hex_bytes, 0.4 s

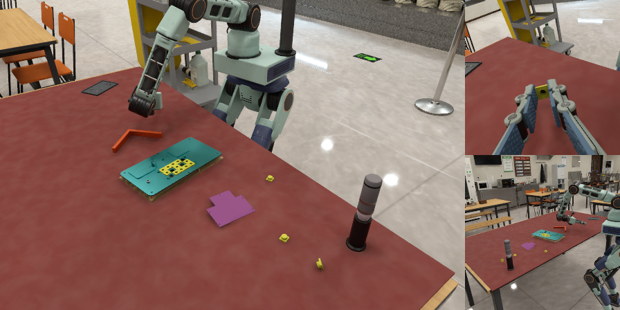R -321 608 1320, -6 33 94, 100 0 6, 18. Base. Camera 671, 0 56 83, 100 1 0

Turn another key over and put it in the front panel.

800800800800800800E898338ED800
